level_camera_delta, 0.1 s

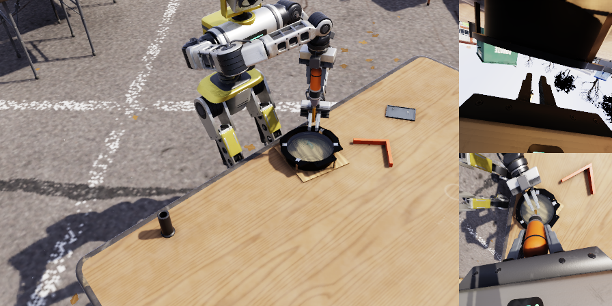R 227 872 1260, 0 100 0, 93 0 -37, 36. L 230 1085 1270, -21 10 -97, 98 1 -21, 15. Base. Camera 1188, -5 68 73, 100 8 0

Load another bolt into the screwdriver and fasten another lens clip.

R500499500500500500490 L500500501500500500500 B500500500
